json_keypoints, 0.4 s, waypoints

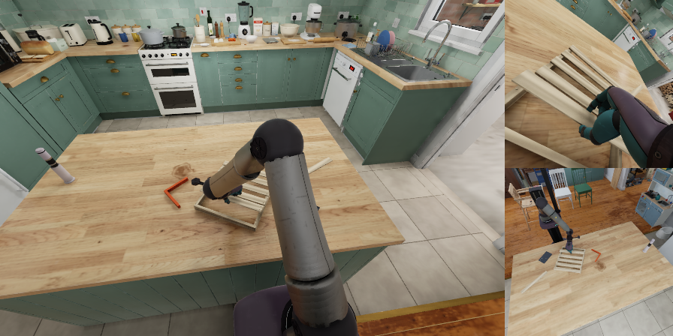R 560 173 68, 0 -1 -100, 88 -48 0, 16, tips 15 25 124, 15 68 125, 7 45 64, -10 42 56, -22 41 51. Base. Camera 23 144 790, 70 -9 -71, -13 -99 0
{"arm": {"points": [560.6, 174.6, 187.8, 544.6, 181.8, 67.8, 576.3, 164.6, 67.9], "thumb": [15.1, 25.5, 124.3], "index": [15.1, 68.4, 125.3], "middle": [6.7, 44.7, 63.6], "ring": [-10.0, 42.3, 56.4], "little": [-21.6, 41.3, 51.2]}, "base": [0.0, 0.0, 0.000]}

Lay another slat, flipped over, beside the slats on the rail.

{"arm": {"points": [560.7, 177.5, 168.5, 550.9, 179.2, 48.4, 569.1, 169.1, 48.6], "thumb": [16.0, 33.5, 122.2], "index": [16.2, 59.9, 123.4], "middle": [6.7, 44.4, 64.1], "ring": [-10.5, 41.8, 56.9], "little": [-20.9, 40.4, 51.9]}}
